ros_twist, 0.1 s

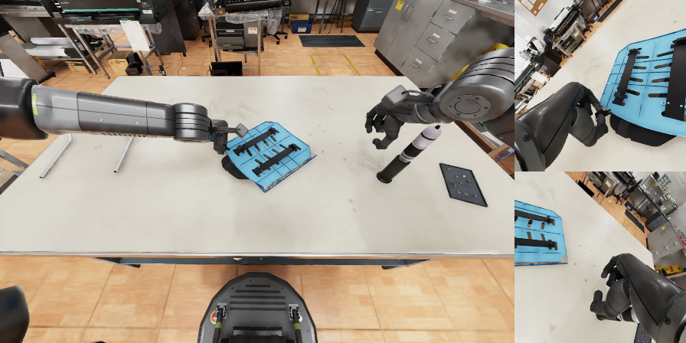R 500 -299 933, 0 0 -100, 100 0 0, 16, tips 17 26 106, 17 69 108, 6 43 74, -10 40 66, -21 39 60. L 556 117 837, 6 0 -100, -99 9 -6, 0, tips 18 -35 106, 19 -54 108, 7 -44 66, -10 -42 59, -21 -40 54. Base. Camera 156 0 1253, 59 1 -81, 1 -100 0

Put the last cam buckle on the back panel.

right_twist: {linear: {x: -0.004, y: -0.001, z: 0.003}, angular: {x: 0.00, y: 0.00, z: 0.00}}
right_gripper: {position: 0.016}
right_thumb: {thumb_x: 0.000, thumb_y: 0.000, thumb_z: 0.000}
right_index: {index_x: 0.000, index_y: 0.000, index_z: 0.000}
right_middle: {middle_x: 0.000, middle_y: 0.000, middle_z: 0.000}
right_ring: {ring_x: 0.000, ring_y: 0.000, ring_z: 0.000}
right_little: {little_x: 0.000, little_y: 0.000, little_z: 0.000}
left_twist: {linear: {x: -0.045, y: -0.171, z: -0.011}, angular: {x: 0.00, y: 0.04, z: -1.12}}
left_gripper: {position: 0.000}
left_thumb: {thumb_x: 0.000, thumb_y: 0.000, thumb_z: 0.000}
left_index: {index_x: 0.000, index_y: 0.000, index_z: 0.000}
left_middle: {middle_x: 0.000, middle_y: 0.000, middle_z: 0.000}
left_ring: {ring_x: 0.000, ring_y: 0.000, ring_z: 0.000}
left_little: {little_x: 0.000, little_y: 0.000, little_z: 0.000}
cmd_vel: {linear: {x: 0.000, y: 0.000}, angular: {z: 0.00}}
